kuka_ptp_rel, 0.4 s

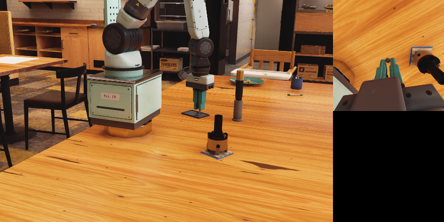R joints 10 32 17 141 -38 11 -31, 302 4 137, 0 4 -100, 96 -29 -1, 11. Camera 705 -1314 498, -36 89 -27, 93 38 1

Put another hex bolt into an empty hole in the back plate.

PTP_REL {A1 32.87, A2 5.96, A3 14.91, A4 -5.73, A5 14.75, A6 2.26, A7 -31.81}
GRIP(0.0)
